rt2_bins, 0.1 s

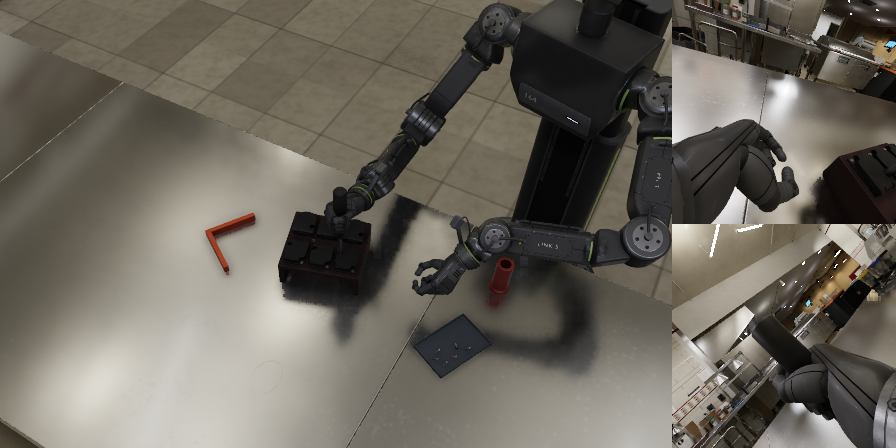R 715 -118 233, 64 76 7, 75 -64 14, 0, tips 31 55 86, 16 30 60, 5 28 60, -7 25 56, -18 25 53. L 625 17 106, 27 -76 -59, -86 -46 20, 2, tips 15 -28 90, 15 -51 92, 6 -36 62, -8 -34 55, -18 -33 50. Base. Camera 1361 515 1326, -45 -46 -76, -71 71 0

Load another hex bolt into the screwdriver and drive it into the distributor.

0 128 128 127 128 128 128 255 128 128 128 128 128 128 128 128 128 128 128 128 128 128 128 128 128 128 128 128 128 247 128 128 128 128 128 128 128 128 128 128 128 128 128 128 128 128 128 128
